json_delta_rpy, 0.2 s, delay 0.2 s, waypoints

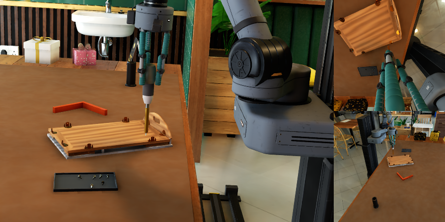R 381 -182 209, 3 0 -100, -64 -77 -2, 37. Base. Camera 337 1227 528, -1 -96 -28, -100 -1 6

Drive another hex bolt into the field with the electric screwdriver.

{"arm": {"position": {"x": -11.3, "y": -16.3, "z": 0.3}, "rotation": {"roll": -0.2, "pitch": 0.1, "yaw": 0.0}, "grip": 0.15}, "base": {"forward": 0.0, "left": 0.2, "turn_left": 0.0}}
